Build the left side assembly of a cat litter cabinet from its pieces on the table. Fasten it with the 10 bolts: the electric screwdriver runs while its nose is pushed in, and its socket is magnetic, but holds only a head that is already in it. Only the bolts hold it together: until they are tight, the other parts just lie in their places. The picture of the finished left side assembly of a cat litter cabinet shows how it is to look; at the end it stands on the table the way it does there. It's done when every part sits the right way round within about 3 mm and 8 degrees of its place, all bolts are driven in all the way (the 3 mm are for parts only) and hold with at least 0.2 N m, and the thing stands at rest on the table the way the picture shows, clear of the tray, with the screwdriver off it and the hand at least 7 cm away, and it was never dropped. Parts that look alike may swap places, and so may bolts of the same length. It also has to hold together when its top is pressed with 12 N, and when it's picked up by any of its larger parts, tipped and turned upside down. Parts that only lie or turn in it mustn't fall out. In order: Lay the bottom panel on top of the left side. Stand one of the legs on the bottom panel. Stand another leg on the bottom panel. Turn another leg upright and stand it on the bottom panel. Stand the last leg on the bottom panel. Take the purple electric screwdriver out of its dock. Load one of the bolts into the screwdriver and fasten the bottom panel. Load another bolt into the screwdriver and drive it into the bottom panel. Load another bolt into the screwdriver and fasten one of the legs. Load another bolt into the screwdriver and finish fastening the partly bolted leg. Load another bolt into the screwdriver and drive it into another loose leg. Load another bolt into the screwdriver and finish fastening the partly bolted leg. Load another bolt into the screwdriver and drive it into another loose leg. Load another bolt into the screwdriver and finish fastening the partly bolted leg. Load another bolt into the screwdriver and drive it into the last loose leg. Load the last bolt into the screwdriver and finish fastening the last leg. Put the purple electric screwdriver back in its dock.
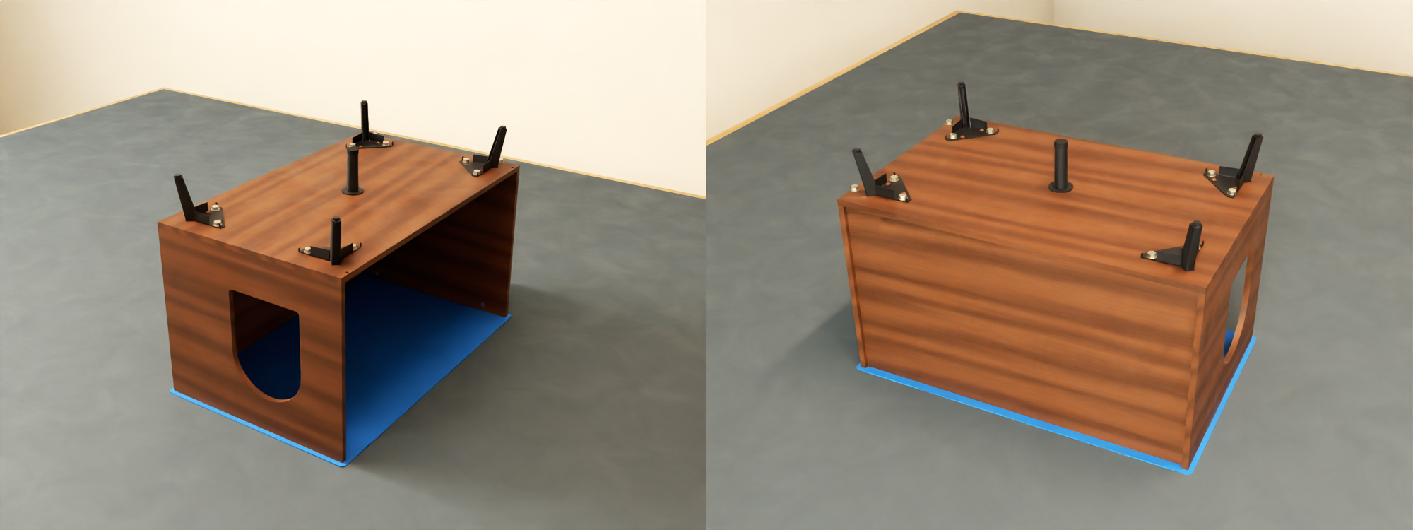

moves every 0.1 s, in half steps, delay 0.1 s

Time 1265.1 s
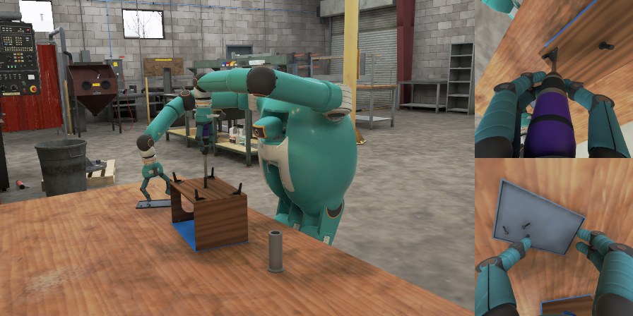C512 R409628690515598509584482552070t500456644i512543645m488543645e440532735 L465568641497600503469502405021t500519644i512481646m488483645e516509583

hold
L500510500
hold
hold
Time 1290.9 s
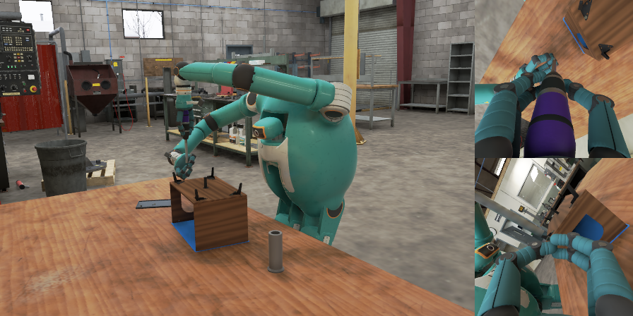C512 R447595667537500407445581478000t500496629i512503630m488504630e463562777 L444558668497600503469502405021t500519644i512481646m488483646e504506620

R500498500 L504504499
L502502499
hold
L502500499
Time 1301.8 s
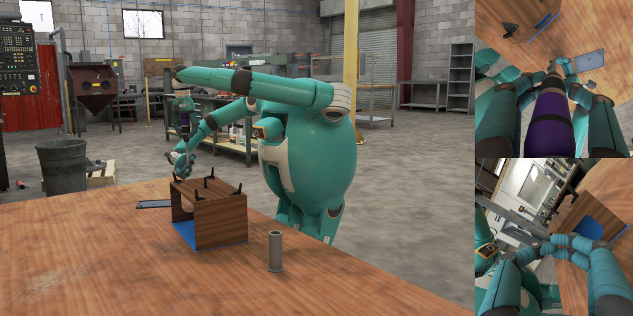C512 R447594667537500407445581478000t500496628i512504630m488504630e463562777 L445560668503600503403502523021t500519644i512481646m488483646e503511622

L502498499500446500500
L500498500500444500500
L498498501500444500500
Ri500497498 L499500498500446500500
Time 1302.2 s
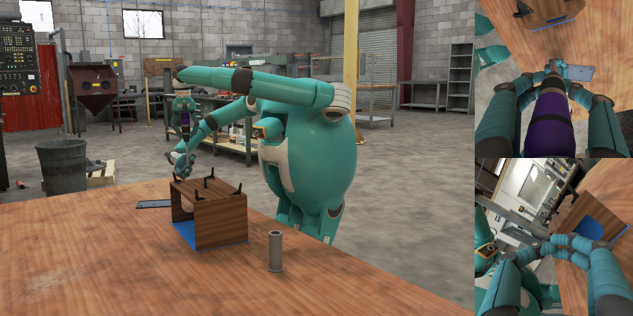C512 R447594667537500407445581478000t500497628i512503630m488504630e463562777 L445560668501600504402502482021t500519644i512481646m488483646e503510620

L499500498500446500500
Rt500502499i500498498m500497498 L499498498500446500500
Rt500501500i500498499m500498499 L502498499500446500500
L502498499500446500500
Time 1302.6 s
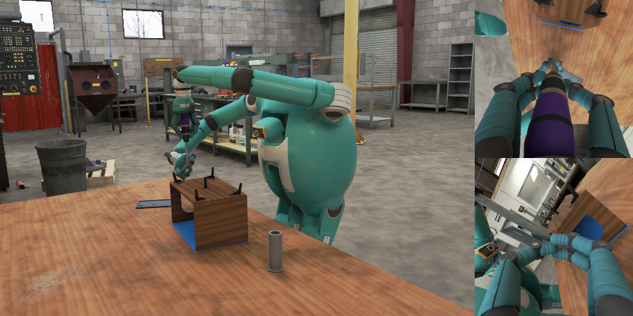C512 R447594667537500407445581478000t500497628i512503630m488504630e463562777 L445560668499600504417502445021t500519644i512481646m488483646e504509619

L502498499500446500500
L501498502500446500500
L501498502500444500500
L500498500500448500500
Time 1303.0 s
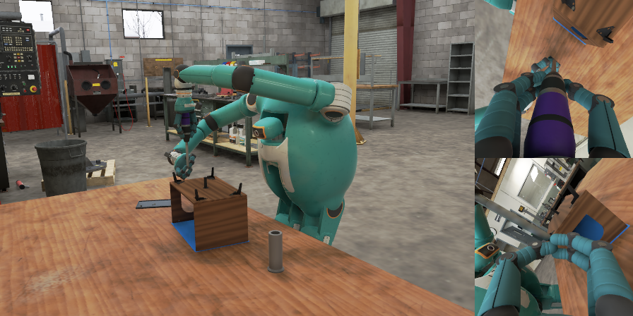C512 R447594667537500407445581478000t500497628i512503631m488504630e463562777 L445560667498600503445502416021t500519644i512481646m488483646e504507619

L499500498500466500500
hold
L502498499
L502496499
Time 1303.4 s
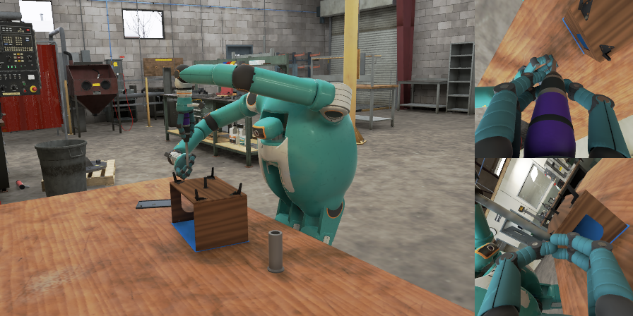C512 R447594667537500407445581478000t500497629i512503631m488504630e463562777 L445560667497600503468502405021t500519644i512481646m488483646e504507619

Rt500502499
L500494500
hold
hold
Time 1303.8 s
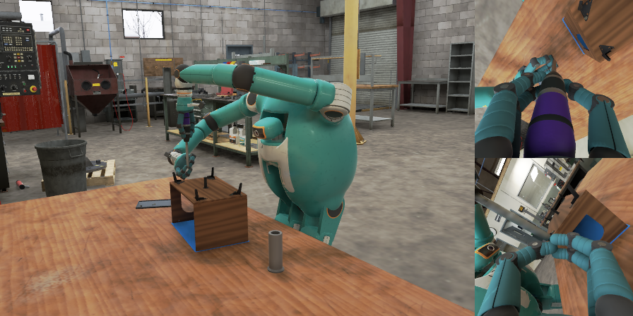C512 R447594667537500407445581478000t500496629i512503631m488504630e463562777 L445560667497600503468502405021t500519644i512481646m488483646e504506619

hold
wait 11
L500492500
L501486502500498500500
L497482502
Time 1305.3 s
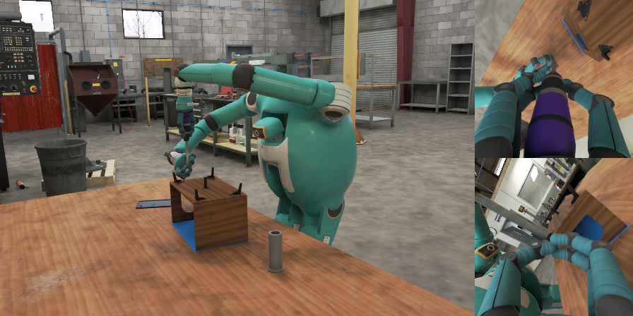C512 R447594667537500407445581478000t500496629i512503631m488504630e463562777 L445559667497600503468502405021t500519644i512481646m488483646e504506619

L491484504
L491490504
R500502500
L500498500
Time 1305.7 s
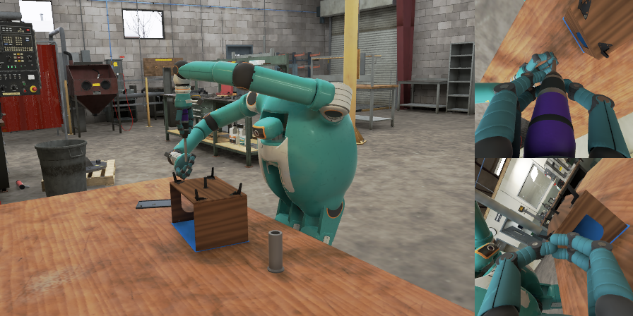C512 R447594667537500407445581478000t500496629i512503631m488504630e463562777 L443557668497600503469502405021t500519644i512481646m488483646e504505621

hold
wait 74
R499500503
R493498514
R485500529503500501500
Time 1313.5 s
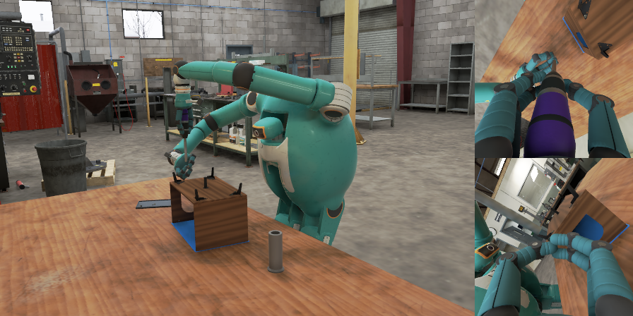C512 R447595667537500407445581478000t500496629i512503631m488504630e464562777 L443557668497600503469502405021t500519644i512481646m488483646e504505622

R473504544515500497500
R462512551528498496500
R448518545549498494500
R441524534566502491500
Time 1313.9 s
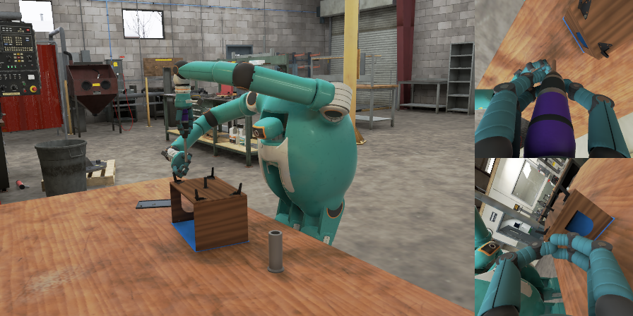C512 R441596676538510408446583487000t500496629i512503631m488504630e463556779 L443556668497600503469502405021t500519644i512481646m488483646e504505622

R436526527574506493500e462420475
R439528523575510494500i500498498m500497498
R439526523574514497500t500503498i500497498m500496498
R440528522574518500500t500501500i500499499m500498499
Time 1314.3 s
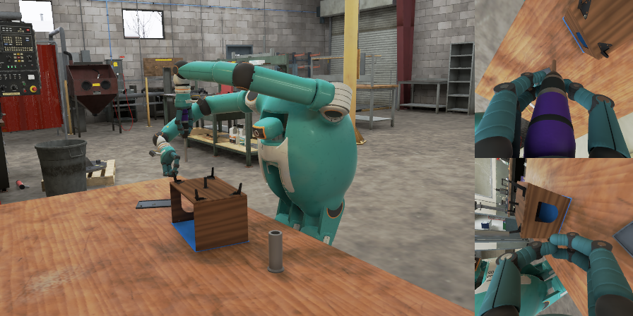C512 R428603683537552423452582532000t500497629i512503631m488504630e456540775 L443557668497600503469502405021t500519644i512481646m488483646e504505622

R438528521575522501500
R438528521574524504500
R438530521570526509500
R442534521570528512500e466482422
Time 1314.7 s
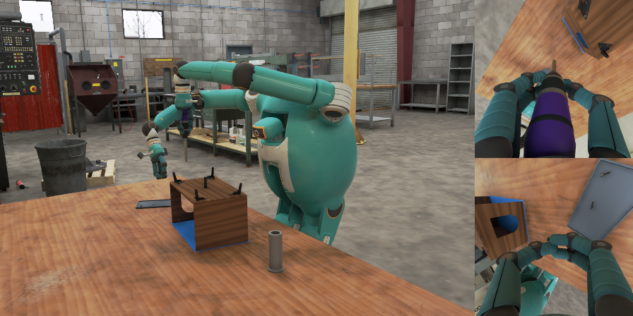C512 R415609688527586456460552575000t500497629i512503630m488504630e448533764 L443556668497600502469501405021t500519644i512481646m488483646e504505622

R446538520567530516500m500499499
R450540515562528519500i500500499
R464552511546520516500 Li500525490
R478560507528512510500m500498499
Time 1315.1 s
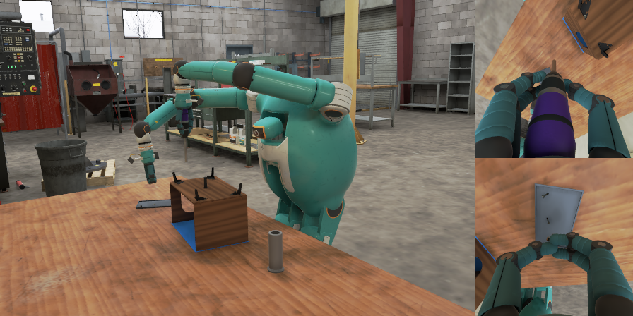C512 R402617694512599497475505597000t500497629i512503630m488504631e442531747 L443556668497600502469501405021t500519644i512481646m488483646e504505622

R493568507513506506500i500499499 L500498500501500502500
R499566503 Li500525489
R503552501
R503538498
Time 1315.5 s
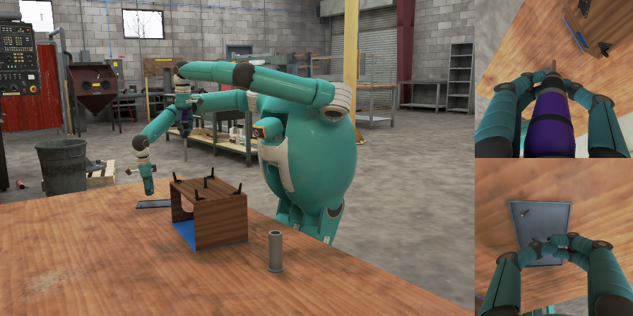C512 R399631695507599510481491598000t500497629i512503630m488505631e440538738 L443557668496600503469502405021t500519644i512480646m488483646e505505621

R502528499
R502522499 L501498502
R500512500t500497500i500502500m500501500
Rt500491501i500508500m500507500
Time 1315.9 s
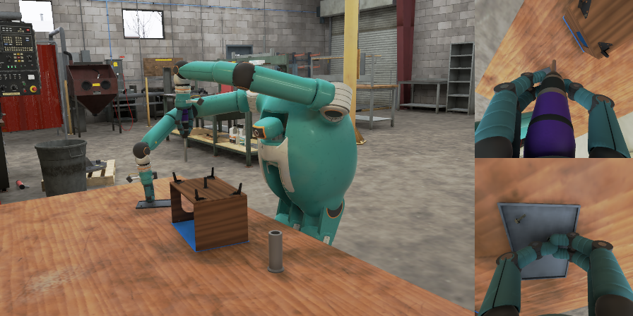C512 R399637695507599510481492598000t500497629i512503630m488505631e440543736 L443557668496600503469502405021t500519644i512480646m488483646e505505621

Rt500487502i500512500m500510500
Rt500490500m500509500
Rt500494500m500506500
hold
